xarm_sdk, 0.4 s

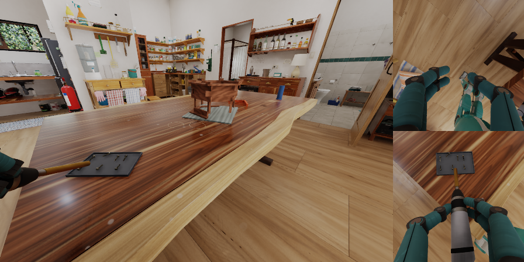R 414 34 121, 31 -38 -87, -71 -70 6, 20, tips 0 -19 145, 12 17 146, -12 19 146. L 419 524 291, 0 0 -100, 55 -83 0, 33, tips 0 26 146, 12 -24 147, -12 -24 146. Base. Head -44 25. Camera 168 -64 232, 65 -63 -42, -70 -72 0
right.set_servo_cartesian([414.1, 33.5, 120.7, 176.1, -29.2, -43.5])
right.set_gripper_position(136)
right.move_thumb(0.0, -19.5, 144.6)
right.move_index(11.5, 17.1, 146.1)
right.move_middle(-11.5, 18.5, 146.0)
left.set_servo_cartesian([419.2, 524.2, 291.2, 180.0, 0.2, 33.6])
left.set_gripper_position(223)
left.move_thumb(0.0, 26.0, 145.8)
left.move_index(11.5, -24.4, 147.1)
left.move_middle(-11.5, -24.1, 146.3)
base.move(0.0, 0.0, 0.0)
head.move(-44.1, 24.9)

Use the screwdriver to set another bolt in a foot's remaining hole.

right.set_servo_cartesian([410.0, 44.5, 94.8, 176.5, -31.0, -42.8])
right.set_gripper_position(37)
right.move_thumb(0.0, 5.2, 132.8)
right.move_index(11.5, -1.8, 138.0)
right.move_middle(-11.5, -3.2, 137.0)
left.set_servo_cartesian([419.1, 524.0, 291.9, 179.9, 0.2, 33.6])
left.move_thumb(0.0, 25.9, 145.9)
left.move_index(11.5, -24.5, 147.0)
left.move_middle(-11.5, -24.0, 146.3)
